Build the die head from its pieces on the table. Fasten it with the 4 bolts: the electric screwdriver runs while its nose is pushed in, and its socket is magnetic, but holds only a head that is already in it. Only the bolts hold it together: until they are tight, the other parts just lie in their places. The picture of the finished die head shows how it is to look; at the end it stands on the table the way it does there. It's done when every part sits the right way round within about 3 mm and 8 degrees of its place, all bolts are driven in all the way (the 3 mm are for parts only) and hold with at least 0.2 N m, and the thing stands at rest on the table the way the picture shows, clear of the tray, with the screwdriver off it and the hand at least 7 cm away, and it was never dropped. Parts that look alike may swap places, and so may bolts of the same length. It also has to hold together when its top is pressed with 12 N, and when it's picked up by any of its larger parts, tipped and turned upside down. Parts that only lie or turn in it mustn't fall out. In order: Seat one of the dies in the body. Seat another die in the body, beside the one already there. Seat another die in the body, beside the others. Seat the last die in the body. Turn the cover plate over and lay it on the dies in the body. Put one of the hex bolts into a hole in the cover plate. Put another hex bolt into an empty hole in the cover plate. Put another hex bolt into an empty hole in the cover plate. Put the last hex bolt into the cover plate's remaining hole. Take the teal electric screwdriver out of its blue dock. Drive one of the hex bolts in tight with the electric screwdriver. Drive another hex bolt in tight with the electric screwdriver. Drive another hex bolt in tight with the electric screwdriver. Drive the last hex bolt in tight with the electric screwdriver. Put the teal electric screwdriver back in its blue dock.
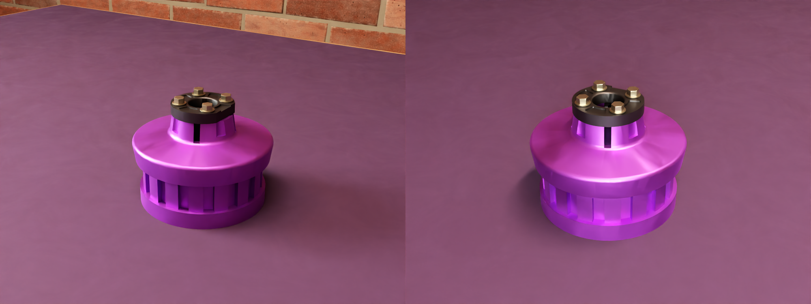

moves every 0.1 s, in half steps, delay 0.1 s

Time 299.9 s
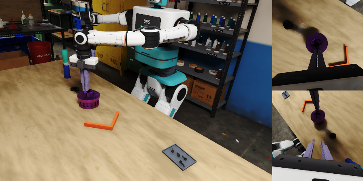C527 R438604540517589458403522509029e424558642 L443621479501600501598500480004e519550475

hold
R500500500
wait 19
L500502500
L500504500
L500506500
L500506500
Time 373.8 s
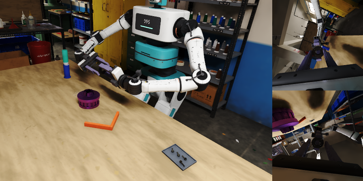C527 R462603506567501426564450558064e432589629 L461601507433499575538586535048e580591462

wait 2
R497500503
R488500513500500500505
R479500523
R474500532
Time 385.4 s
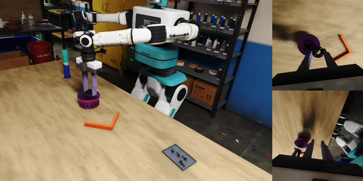C527 R439604540530589467574499567030e422555638 L449623475500600500583500444048e524544469

L483500539490500506500
L479500545488500507500
L482502542490502508500
L489504530492502507500
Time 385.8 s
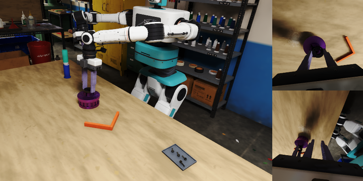C527 R439604540530589467574499567030e422555638 L445623484494600492582500443048e522542472

L492506518493500505500
hold
L498504501e499494503
L502506499
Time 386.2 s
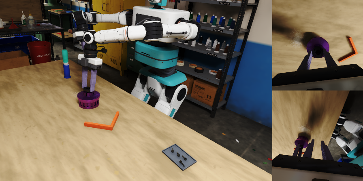C527 R439604540530589467574499567030e422555638 L444624486492599489582500443048e521541473

hold
L502504499
L502504499
hold
L500504500501500497500
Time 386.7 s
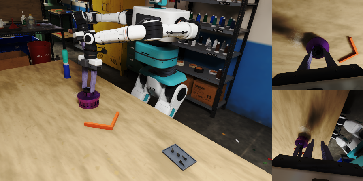C527 R439604540530589467574499567030e422554638 L444625486492599489582500443048e521541473

L500504500505500496500
L500506500507500495500
L500506500505500496500
L502504499504500499500
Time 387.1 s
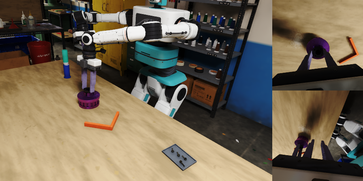C527 R439604540530589467574499567030e422554638 L444625486495600493583500444048e520543474

L503504501502500499500
L504504500501500497500
L504506500503500497500
L504506500505502496500
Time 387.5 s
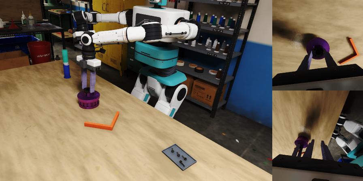C527 R439604540530589467574499567030e422554638 L444625486496600496583501444048e520543473

L503504501
L503504501501500497500
L503504501503500497500
L502506499505500496500
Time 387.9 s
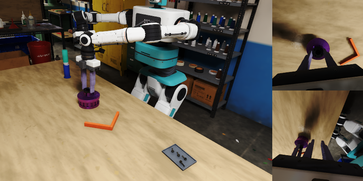C527 R439604540530589467574499567030e422554638 L444625486497600498582501443048e520544474

L503506501505500496500
L502504499
hold
L500502500499500498515
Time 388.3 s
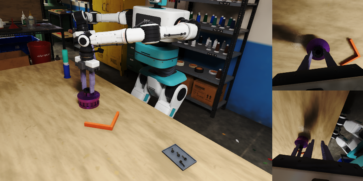C527 R439604540530589467574499567030e422554638 L444626486499600500583501444048e519545475

L500502500499500498509
hold
hold
hold
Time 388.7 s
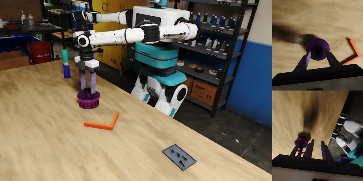C527 R439604540530589467574499567030e422554638 L444626486500600500583500444057e518545475

hold
L500498500
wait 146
L500498500
L500488500
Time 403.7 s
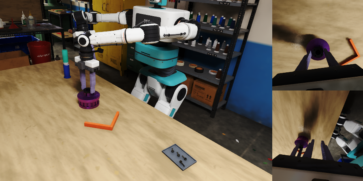C527 R439604540530589467574499567030e422554638 L444626486500600500583500444057e518545475

L500480500
L500480500
L500482500
L501474497
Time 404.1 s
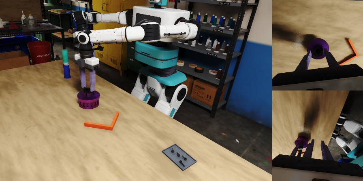C527 R439604540530589467574499567030e422554638 L444622486500600500583500444057e519543475

L507468491500498500503
L523474476500494500500
L542486459501488502496
L558498445501482502500
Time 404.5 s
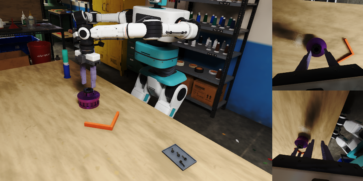C527 R439604540530589467574499567030e422554638 L448616482500600500584500446059e525539469

L567506436501480502490
L573512434503478501500
L574514436502478499500
L574514436500478500500
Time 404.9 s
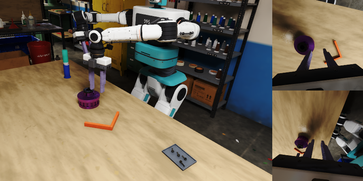C527 R439604540530589467574499567030e422554638 L461617470498600500591502459050e537539460

L573512434500478500495e575496468
L573512434500478500500
L573512434500480500500
L573510434501480502500
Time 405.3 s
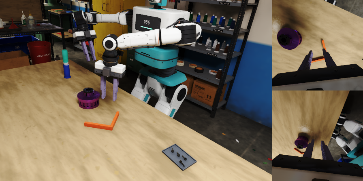C527 R439604540530589467574499567030e422555638 L479621454497600500597503477045e558539451

L574510436501478502496
L571512435500478500500
L571512435500478500500e562502494
L572512432500478500500
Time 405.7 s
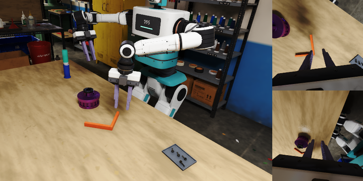C527 R439604540530589467574499567030e422555638 L495623439495600500600505493041e574541449

L569510431501480502497
L570510433501480502500
L571508435498478501500
L573510434498478501500
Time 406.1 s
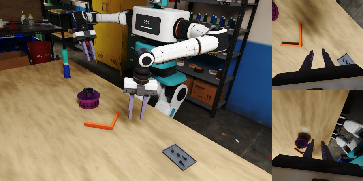C527 R439604540530589467574499567030e422555638 L509625425494600500600506508038e584542449

L573512434500478500500
L574512436500478500500e535502507
Re500494500 L574512436501478502503
L571512435499478503500
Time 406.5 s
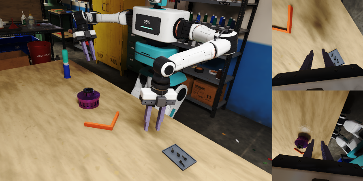C527 R439604540530589467574499567030e422555638 L527628409493600498596507527038e595544451

L571514435498478501497
L573514434500480500500
L570514438501480502500
L553524451498484501500
